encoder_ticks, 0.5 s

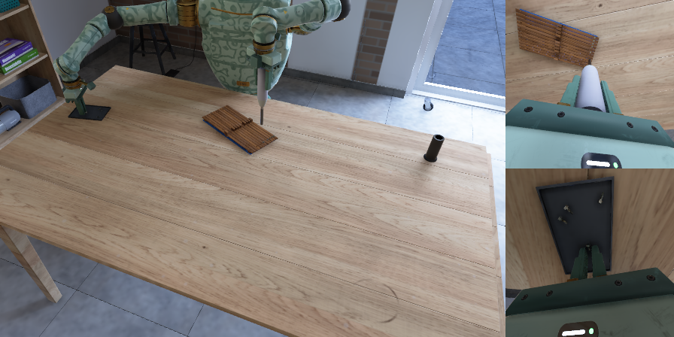R joints 108 76 -115 64 125 -84 92, 468 -632 15, 0 0 -100, 99 14 0, 10. L joints 138 27 -110 85 154 -108 53, 552 144 274, -1 0 -100, 56 83 0, 36. Torso joints 205. Base. Camera 1688 298 948, -72 -12 -68, -17 99 1
3273,2917,738,2780,3471,1094,3097,10,3619,2354,791,3020,3805,817,2651,36,205,0,0,2048

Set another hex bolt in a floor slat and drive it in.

3273,2915,738,2777,3472,1092,3096,0,3620,2354,791,3020,3807,816,2652,26,205,0,0,2048
